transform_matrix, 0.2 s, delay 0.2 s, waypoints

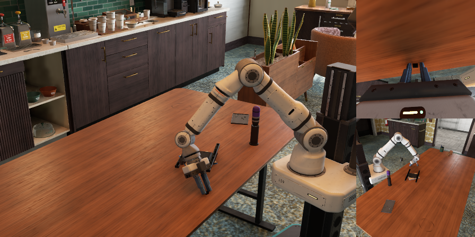R 506 -165 16, -1 58 -81, -100 -3 0, 21. Base. Camera 1498 866 930, -59 -71 -39, -77 64 0
matrix: 0.024 -1.000 -0.013 0.506 -0.814 -0.027 0.580 -0.165 -0.580 -0.003 -0.815 0.016; gripper: 0.021
base: 0.000 0.000 0.000

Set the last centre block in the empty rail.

matrix: 0.022 -1.000 -0.012 0.506 -0.813 -0.024 0.581 -0.164 -0.581 -0.003 -0.814 0.022
base: 0.001 0.000 0.000
